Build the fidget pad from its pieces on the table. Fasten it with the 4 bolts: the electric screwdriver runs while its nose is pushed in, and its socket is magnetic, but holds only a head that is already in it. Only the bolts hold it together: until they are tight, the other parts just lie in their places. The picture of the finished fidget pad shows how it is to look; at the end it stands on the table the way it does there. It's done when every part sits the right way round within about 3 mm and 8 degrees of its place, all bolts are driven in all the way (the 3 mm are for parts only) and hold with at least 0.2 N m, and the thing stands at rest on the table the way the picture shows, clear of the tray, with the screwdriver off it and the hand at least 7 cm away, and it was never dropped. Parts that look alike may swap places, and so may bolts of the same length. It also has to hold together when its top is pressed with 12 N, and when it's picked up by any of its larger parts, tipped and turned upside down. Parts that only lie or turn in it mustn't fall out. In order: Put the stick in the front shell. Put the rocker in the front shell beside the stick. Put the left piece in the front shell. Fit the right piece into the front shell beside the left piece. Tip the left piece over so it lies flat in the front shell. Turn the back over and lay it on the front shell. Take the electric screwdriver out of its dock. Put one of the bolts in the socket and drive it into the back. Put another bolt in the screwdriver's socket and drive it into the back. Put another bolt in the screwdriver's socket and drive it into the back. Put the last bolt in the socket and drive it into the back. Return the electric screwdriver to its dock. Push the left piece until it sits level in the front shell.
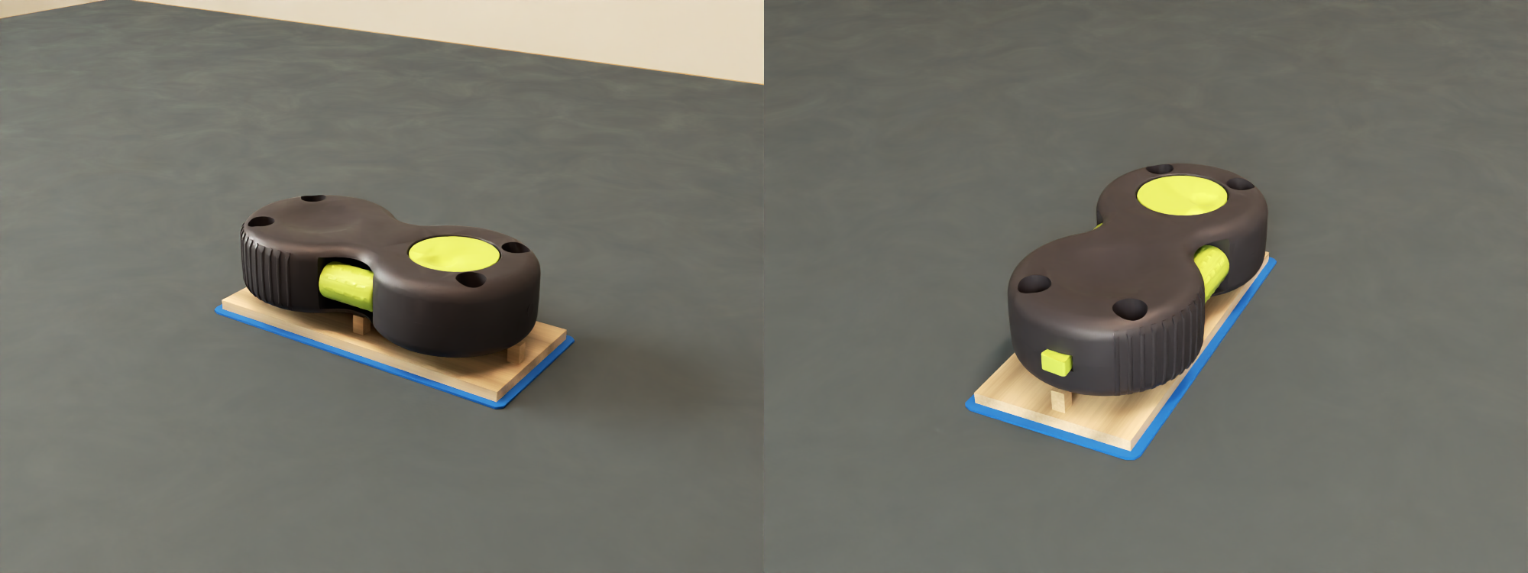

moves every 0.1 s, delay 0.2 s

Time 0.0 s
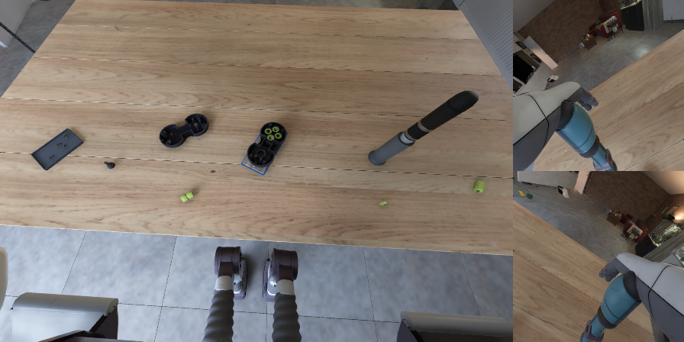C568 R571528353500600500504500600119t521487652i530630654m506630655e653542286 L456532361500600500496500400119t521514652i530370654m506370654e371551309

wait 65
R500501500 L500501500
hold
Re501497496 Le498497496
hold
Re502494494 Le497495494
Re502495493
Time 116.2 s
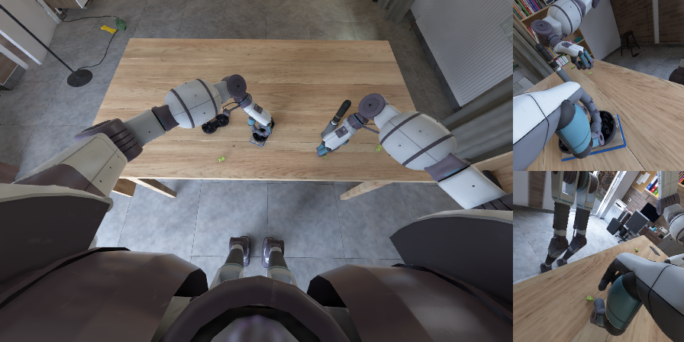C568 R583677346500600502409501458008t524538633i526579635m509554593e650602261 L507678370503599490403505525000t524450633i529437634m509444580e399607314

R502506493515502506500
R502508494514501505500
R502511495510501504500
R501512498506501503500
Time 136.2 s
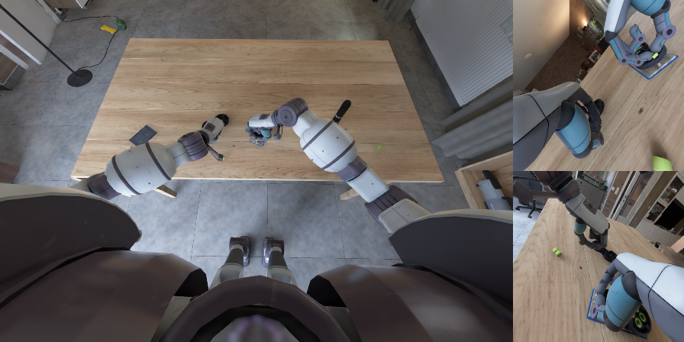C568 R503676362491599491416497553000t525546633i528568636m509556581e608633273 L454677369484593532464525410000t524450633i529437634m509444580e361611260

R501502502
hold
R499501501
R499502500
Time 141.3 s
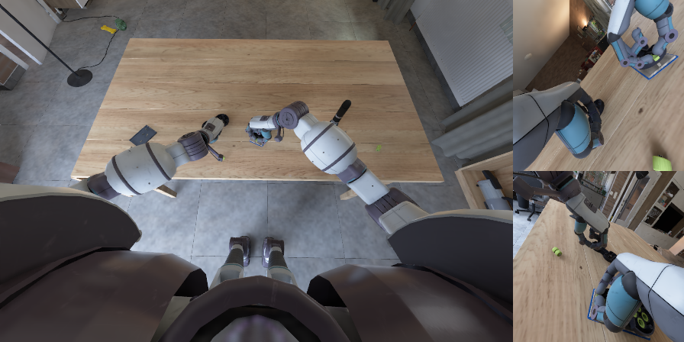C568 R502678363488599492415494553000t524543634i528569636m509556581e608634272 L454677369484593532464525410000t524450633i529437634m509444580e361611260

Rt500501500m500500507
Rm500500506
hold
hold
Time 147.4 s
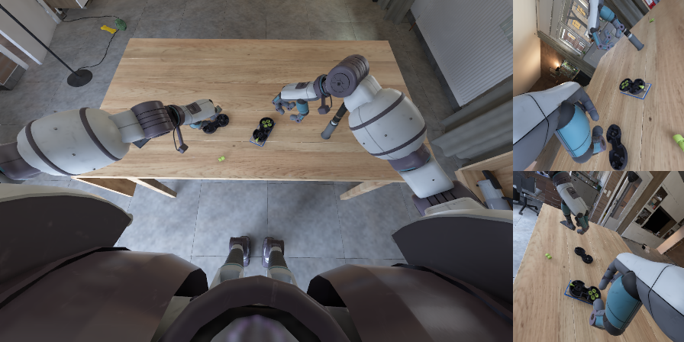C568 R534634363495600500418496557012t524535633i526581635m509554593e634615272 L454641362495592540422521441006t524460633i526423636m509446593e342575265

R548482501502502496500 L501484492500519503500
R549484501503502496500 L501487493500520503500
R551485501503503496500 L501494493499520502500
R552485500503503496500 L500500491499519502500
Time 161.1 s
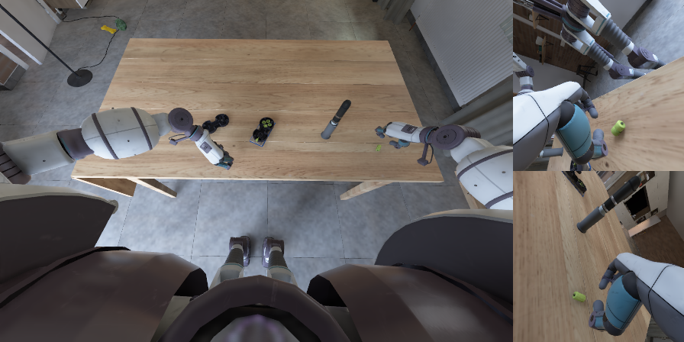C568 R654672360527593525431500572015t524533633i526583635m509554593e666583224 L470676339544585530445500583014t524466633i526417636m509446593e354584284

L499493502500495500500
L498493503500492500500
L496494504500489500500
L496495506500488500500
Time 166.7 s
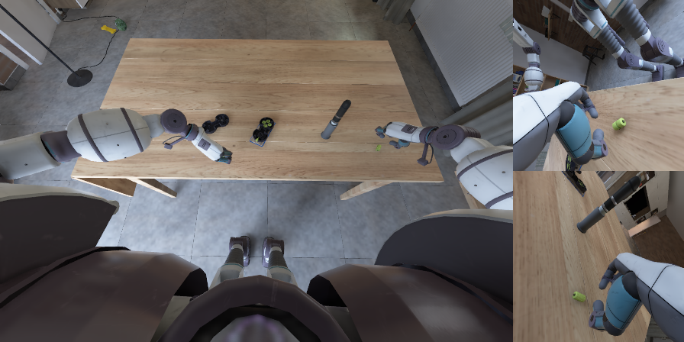C568 R654672360527593525431500572015t524533633i526583635m509554593e666583224 L466673342533587536427499568014t524466633i526417636m509446593e350580280

L497506499488508514500
L497506499487508514500
L497507499488508514500
L497508500489507514500
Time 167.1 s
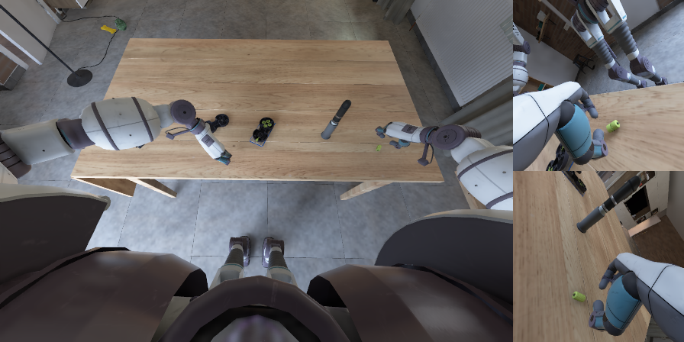C568 R654672360527593525431500572015t524533633i526583635m509554593e666583224 L465675341521596520435498576014t524466633i526417636m509446593e355581289

L498510500490507513500
L499512499492505511500
L499512500494503507500
R500500500 L499513499497502504500e510504509
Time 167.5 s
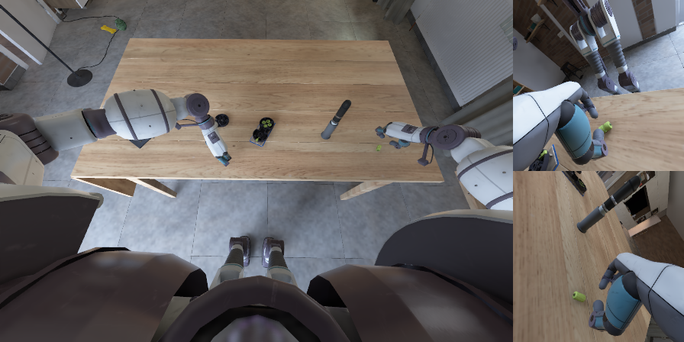C568 R654672360527593525431500572015t524533633i526583635m509554593e666583224 L463679340505600504443499582014t524466633i526417636m509446593e364584300

L499511499
L499507499500500501500
hold
L500501500
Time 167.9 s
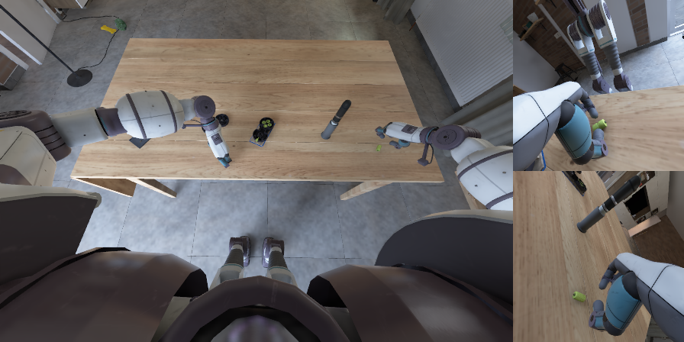C568 R654672360527593525431500572015t524533633i526583635m509554593e666583224 L462684339500600500445500583014t524466633i526417636m509446593e369586304

Lt500499500i500502500
Lt500495500i501505500
Li501506500
Li501506500
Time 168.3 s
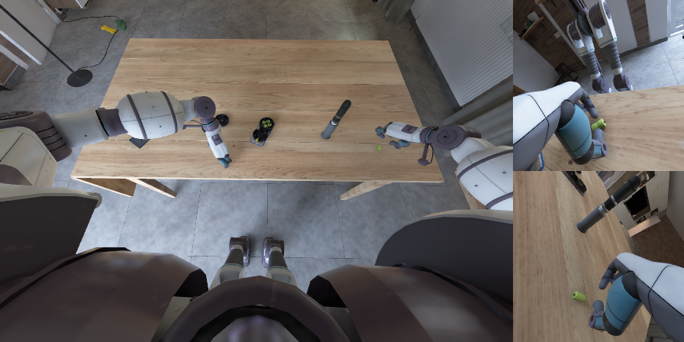C568 R654672360527593525431500572015t524533633i526583635m509554593e666583224 L462684339500600500445500583013t524466633i526418636m509446593e369586304

Li500506500
Lt500499500i500506500
Lt500499500i501506500
Lt500497500i501506500
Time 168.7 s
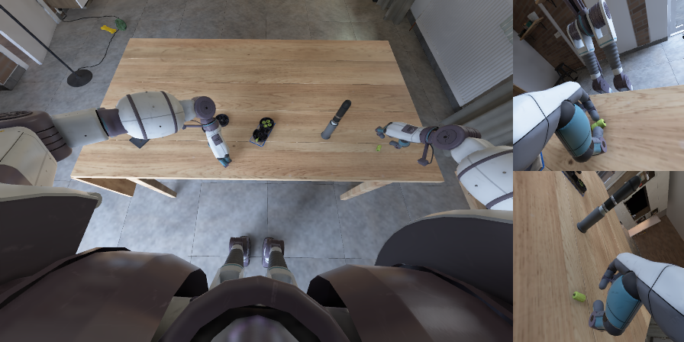C568 R654672360527593525431500572015t524533633i526583635m509554593e666583224 L462684339500600500445500583005t524461633i527426636m509446593e369586304

Lt500499499i500501499
L500500500t500497498i500503497m500500498
Lt501495497i501504496m500501496
Li501504498
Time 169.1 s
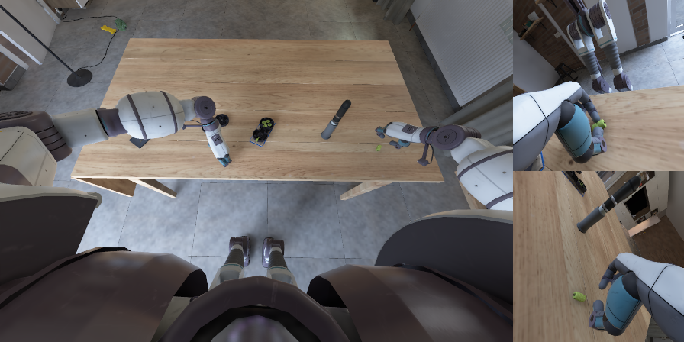C568 R654672360527593525431500572015t524533633i526583635m509554593e666583224 L462684339500600500445500583003t524461634i527429636m509446593e369586304

Lt501494498i501505498m500500496
Lm500500496
Lm500500496
Lm500500496
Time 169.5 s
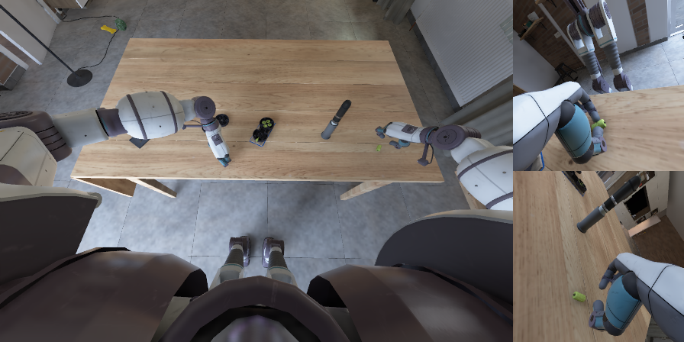C568 R654672360527593525431500572015t524533633i526583635m509554593e666583224 L462684339500600500445500583003t524461633i527429636m509446587e369586304

L500499500m500500496
L500497500m500500496
L500494499
L500493499m500499498
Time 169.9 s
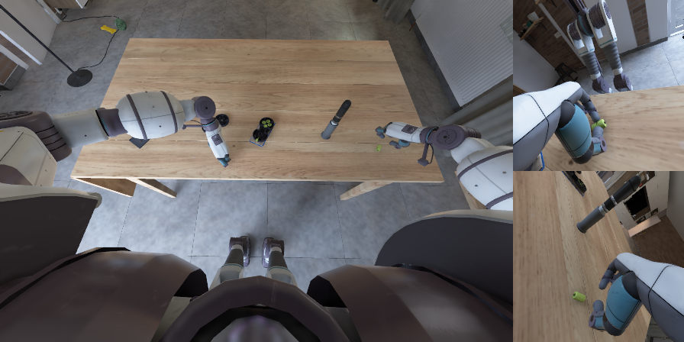C568 R654672360527593525431500572015t524533633i526583635m509554593e666583224 L462684339500600500445500583003t524461634i527429636m509446582e369586304

L499494499m500499498
L499496500m500498498
hold
hold
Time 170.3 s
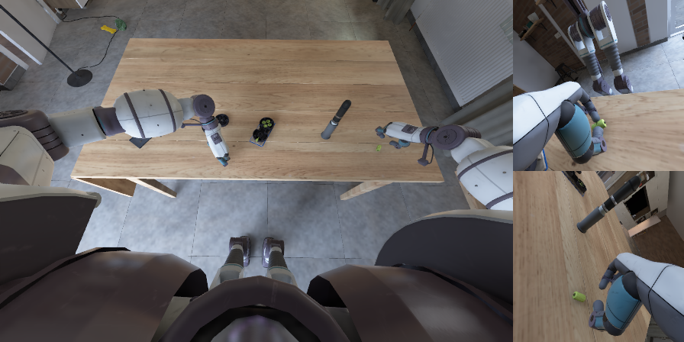C568 R654672360527593525431500572015t524533633i526583635m509554593e666583224 L462681339500600500445500583003t524461634i527429636m509445579e368585304

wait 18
L501497502
L503493504499499499500
L508486509498497498500
L514481514497495497500
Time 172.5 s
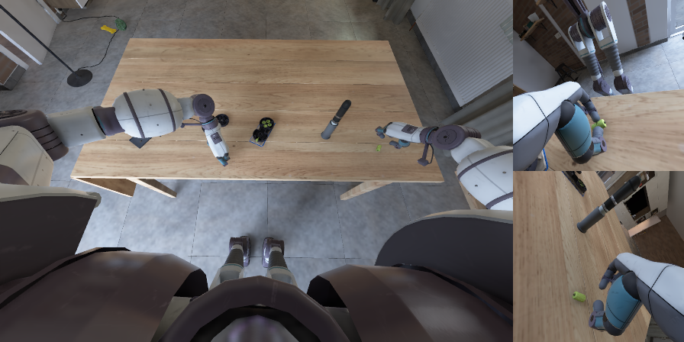C568 R654672360527593525431500572015t524533633i526583635m509554593e666583224 L462681339500600500445500583004t524461634i527429636m509444578e368585304

L523476521496493495500
L530476526494491494500e515500515
L534480530493489493500
L534484533493488493500
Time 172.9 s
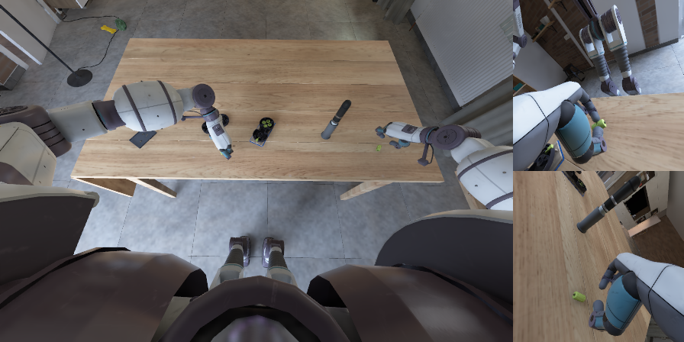C568 R654672360527593525431500572015t524533633i526583635m509554593e666583224 L468673344504600497439505579004t524461634i527429636m509444578e370585307

L534489534493488492500
L534490536494487492500
L535494536494487492500e527512514
L537500536494487492500
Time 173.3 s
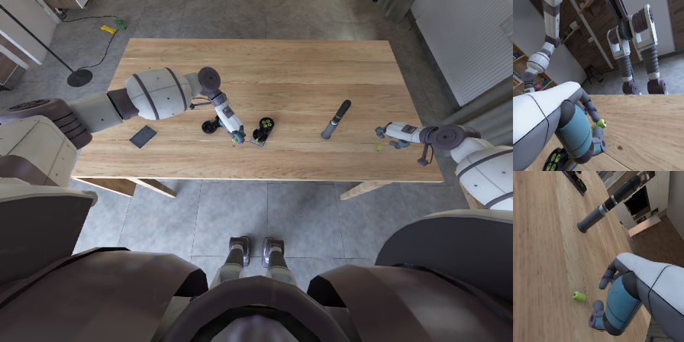C568 R654672360527593525431500572015t524533633i526583635m509554593e666583224 L482666357515598488429519567004t524461634i527429636m509444578e379588314

L537506535494487492500
L535511532494488492500e533518509
L528515525496490494500
L521519517497492495500
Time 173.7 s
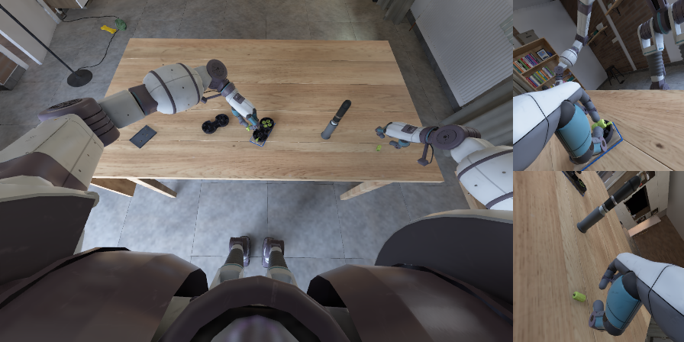C568 R654672360527593525431500572015t524533633i526583635m509554593e666583224 L497665372529594482421534551004t524461634i527429636m509444578e392594320

L512519510499495497500
L505517504
L500512502501499500500
L500508501
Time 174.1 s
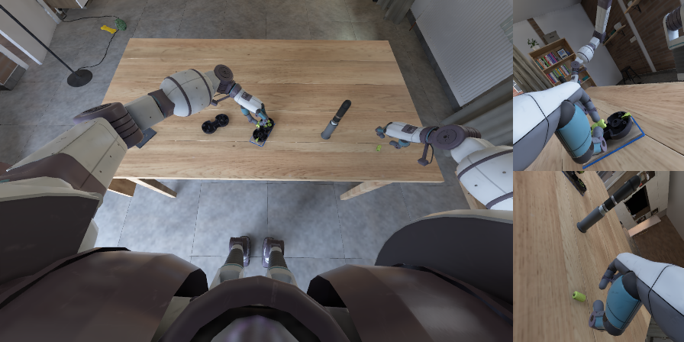C568 R654672360527593525431500572015t524533633i526583635m509554593e666583224 L507671380538591480419543540004t524461634i527429636m509444578e403600322

hold
hold
hold
hold
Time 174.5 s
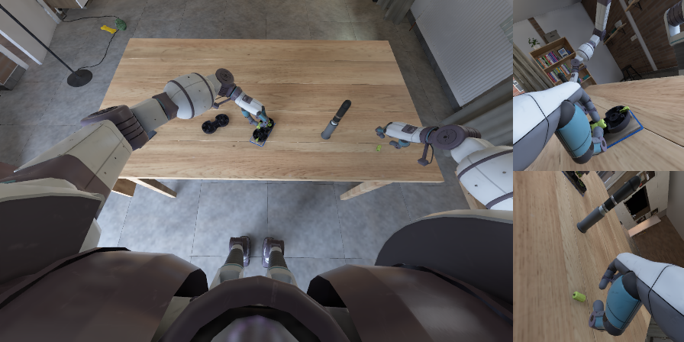C568 R654672360527593525431500572015t524533633i526583635m509554593e666583224 L507675381538591481418542539004t524461634i527429636m509444578e405602321

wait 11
Li500505498
Lt501494497
Li501505498
hold
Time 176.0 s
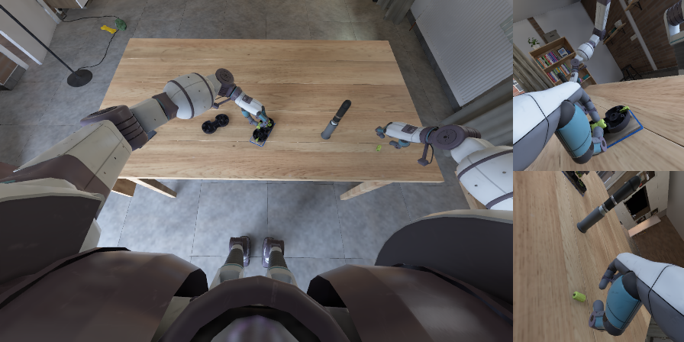C568 R654672360527593525431500572015t524533633i526583635m509554593e666583224 L507675381538591481418542540004t524461634i527429636m509444578e405602321

hold
hold
hold
hold
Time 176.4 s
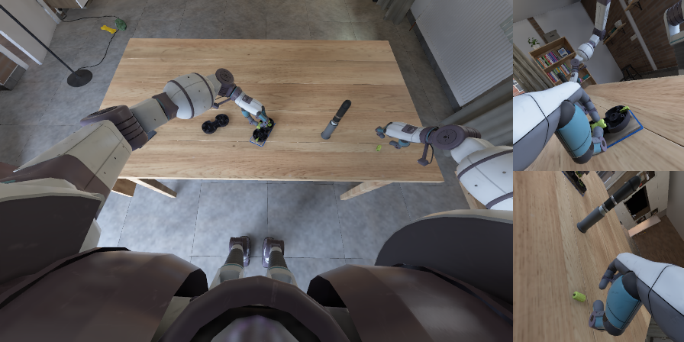C568 R654672360527593525431500572015t524533633i526583635m509554593e666583224 L507675381538591481418542540004t524461633i527429636m509444578e405602321

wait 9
L499502500
L499503501
L499505501
L500505500
L500505500
L500503500
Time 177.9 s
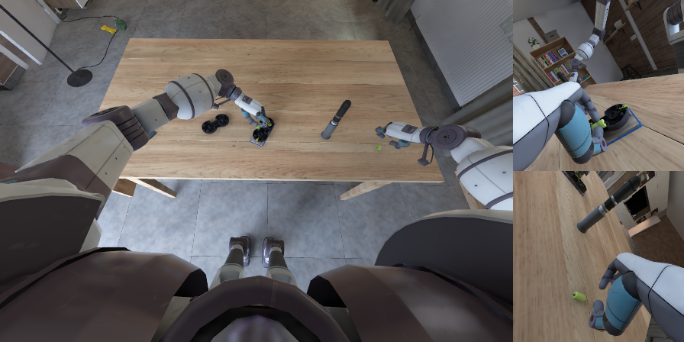C568 R654672360527593525431500572015t524533633i526583635m509554593e666583224 L507676381538591481418542540004t524461633i527429636m509444578e405602321

L500502500
L500503500
L501503500
L500503500
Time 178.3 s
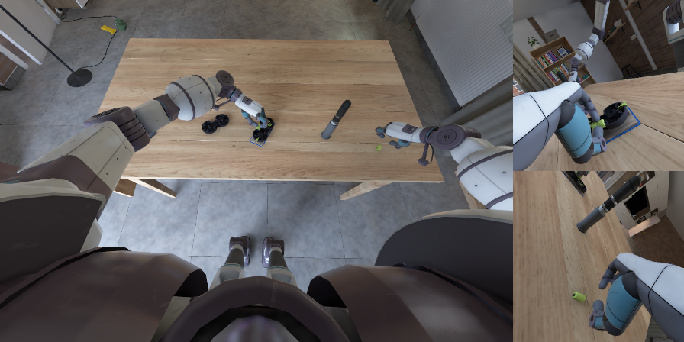C568 R654672360527593525431500572015t524533633i526583635m509554593e666583224 L507678381538591481418542540004t524461633i527429636m509444578e406603321

L500503500
hold
L500500500
hold
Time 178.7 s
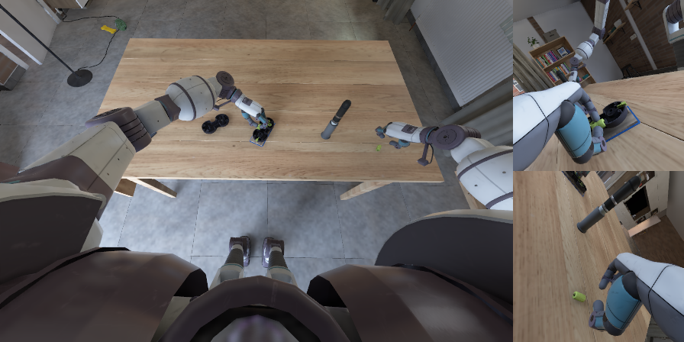C568 R654672360527593525431500572015t524533633i526583635m509554593e666583224 L507678381538591481418542540004t524460633i527428636m509444578e407603321

hold
hold
hold
Lt501495498
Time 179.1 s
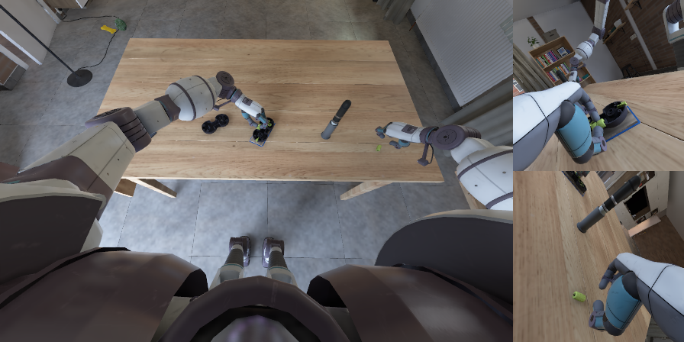C568 R654672360527593525431500572015t524533633i526583635m509554593e666583224 L507678381538591481418542540004t524460633i527428636m509444578e406603321

hold
Lt501495499
Li501506497
hold
Lt501495498
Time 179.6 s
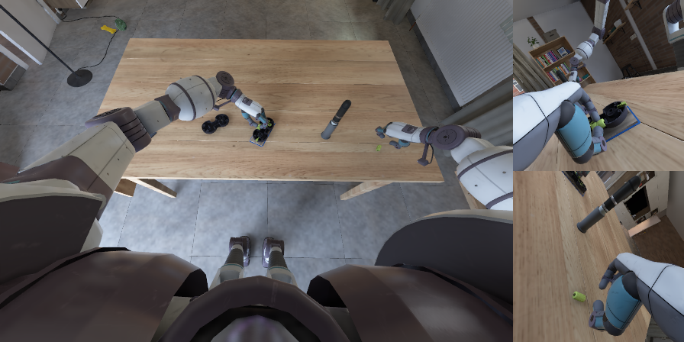C568 R654672360527593525431500572015t524533633i526583635m509554593e666583224 L507678381538591481418542540004t524460633i527428636m509444578e406603321

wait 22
Lt501496498i501505497
Lt500499499i500502499
Lt500501500i500499500
hold
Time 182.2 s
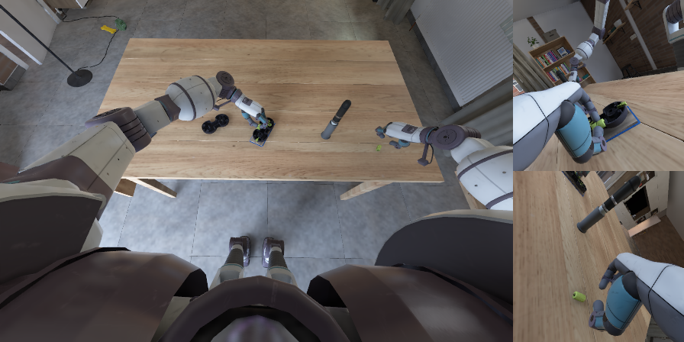C568 R654672360527593525431500572015t524533633i526583635m509554593e666583224 L507678381538591481418542540004t525460633i527429636m509444578e407603321

L500500500t500501500i500499500
Lt500502500i500499500
Lt500503500i499497500
Lt500504500i499494499m500501504
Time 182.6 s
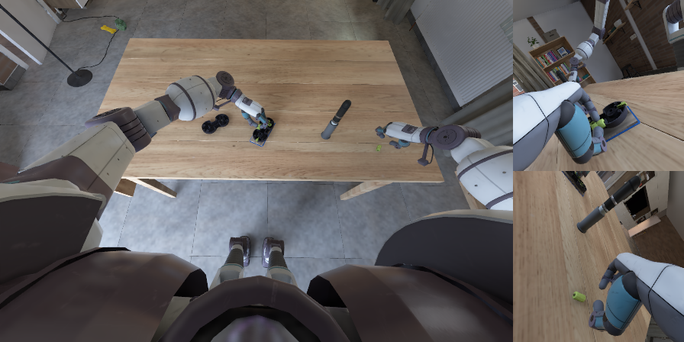C568 R654672360527593525431500572015t524533633i526583635m509554593e666583224 L507678381538591481418542540005t524461633i527427636m509444578e407603321

Lt500502500m500501507
Lt500499500m500500507
Lm500500508
Lt500498500m500500507
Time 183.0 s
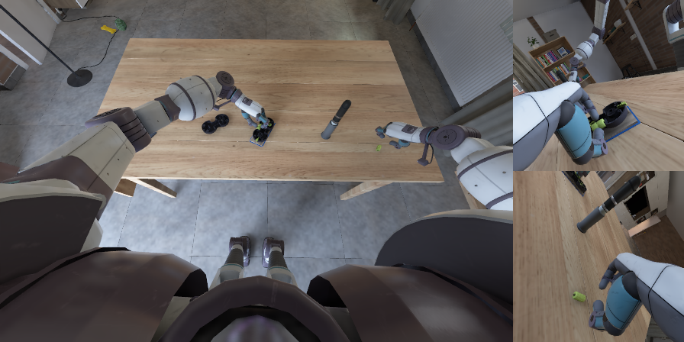C568 R654672360527593525431500572015t524533633i526583635m509554593e666583224 L507678381538591481418542540011t524464633i526421635m509445585e406603321

Lm500501506
L499497500
L499493501
L498486504
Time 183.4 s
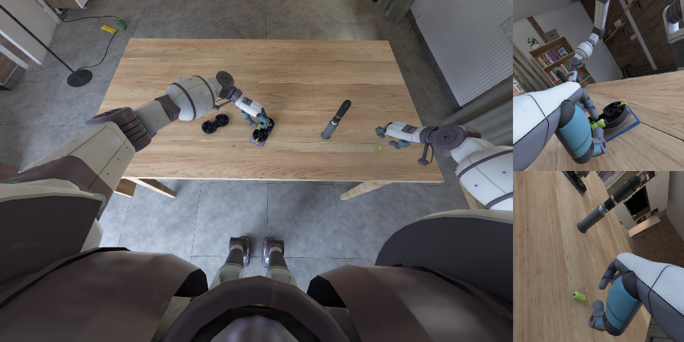C568 R654672360527593525431500572015t524533633i526583635m509554593e666583224 L507678381538591481418542540009t524462633i526421635m509446592e407603321

L498481506
L499479507
L500481506
L501488504
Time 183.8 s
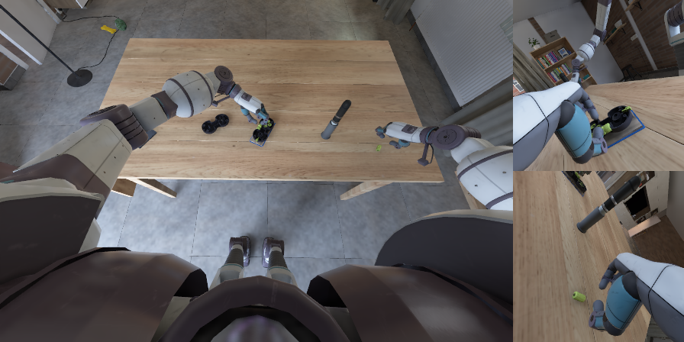C568 R654672360527593525431500572015t524533633i526583635m509554593e666583224 L506672383538591481418542540008t524462633i526421635m509446593e405601322

hold
hold
hold
hold
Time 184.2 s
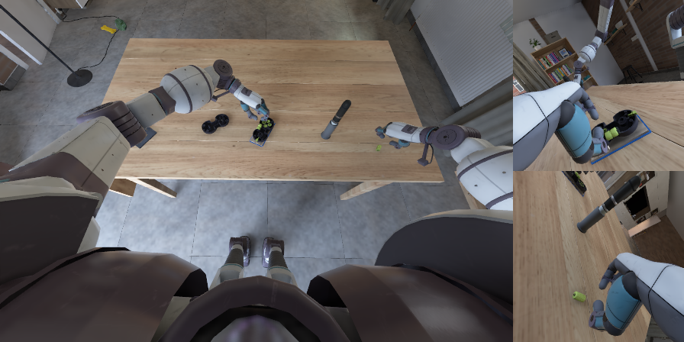C568 R654672360527593525431500572015t524533633i526583635m509554593e666583224 L506668384538591481418542540008t524462633i526421635m509446593e404599323

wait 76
R500501500499499501500
R500502500498498502500
R499503499495496504500
R499505497492494506500
R499507497490491508500
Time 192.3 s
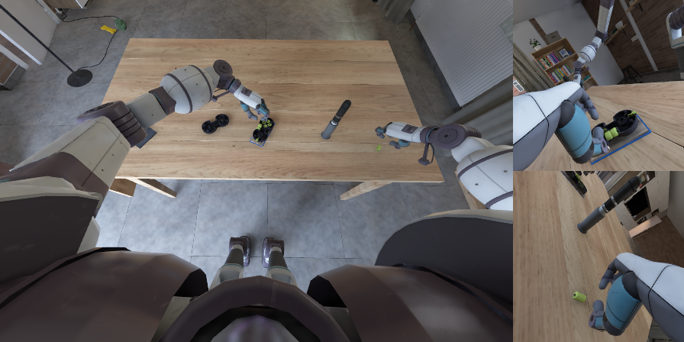C568 R654672360525594525430500572015t524533633i526583635m509554593e666583224 L506668384538591481418542540008t524462633i526421635m509446593e404599323

R498509496488490510500
R498510496488490510500 L500500500
R498510497488490509500
R498512497490491508500
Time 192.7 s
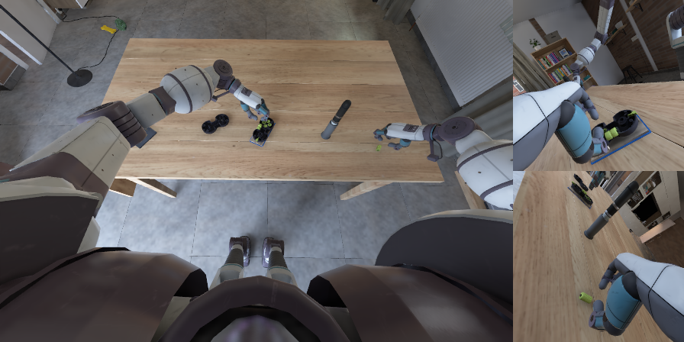C568 R653675358513598514422501563015t524533633i526583635m509554593e664588230 L506668384538591481418542540008t524462633i526421635m509446593e404599323

R498513498492494506500
R499514498495497503500
R499513499
R501509500
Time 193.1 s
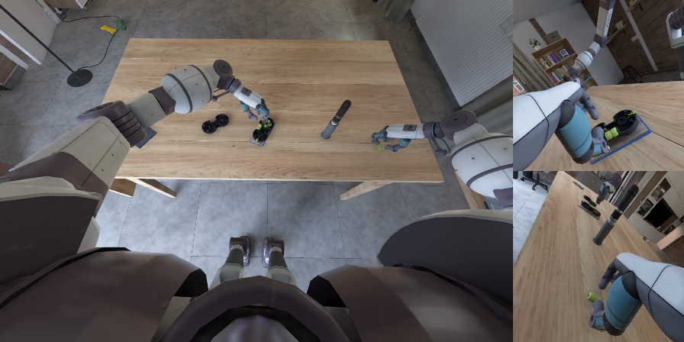C568 R651680356501600502415500553015t524533633i526583635m509554593e660594239 L506668384538591481418542540008t524462633i526421635m509446593e404599323

hold
R500502500
Rt500501500i500499500
Rt500504500i500496500
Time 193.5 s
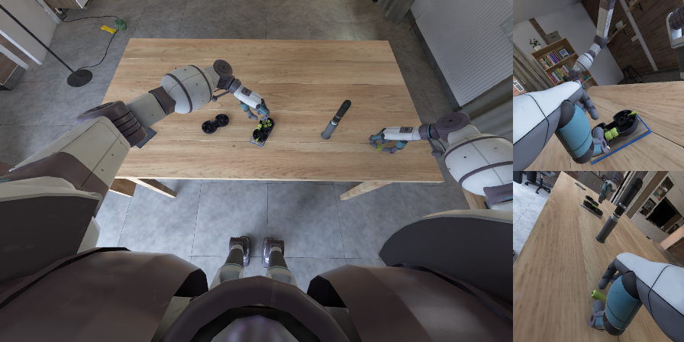C568 R651684356500600500415500552015t524533633i526583635m509554593e658597242 L506668384538591481418542540008t524462633i526421635m509446593e404599323

Rt500505500i500495500
Ri501495500
Ri501495500
Rt500501500i501495500
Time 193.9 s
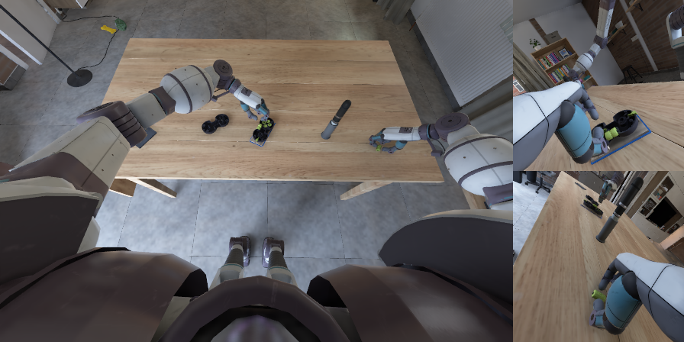C568 R651684356500600500415500552010t524537633i526579635m509554593e658597242 L506668384538591481418542540008t524462633i526421635m509446593e404599323

Rt500502500i500495500
Rt500503500i500495500
Rt500504500i500495500
Rt500499500i500499500
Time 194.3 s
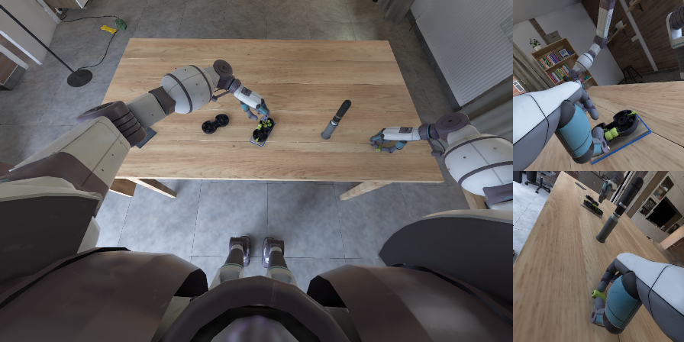C568 R651684356500600500415500552004t524539633i527573635m509554593e658597242 L506668384538591481418542540008t524462633i526421635m509446593e404599323

Rt500502498i500498498m500500499
Rt501504497i501497497m500499496
hold
Rt501505498i501495498m500500496
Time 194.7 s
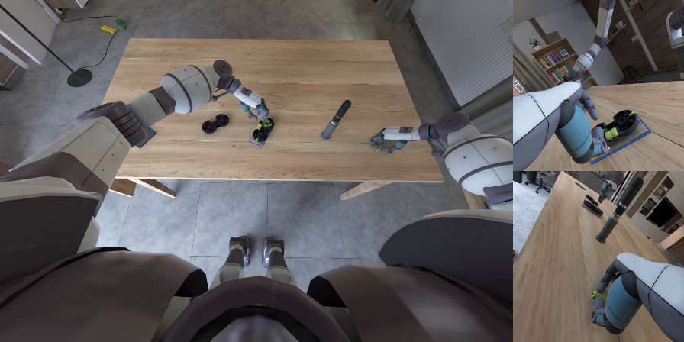C568 R651684356500600500415500552003t524539633i527571635m509554592e658597242 L506668384538591481418542540008t524462633i526421635m509446593e404599323

Rt500505499m500500496
Rm500500496
Rm500500496
R500499500m500500496
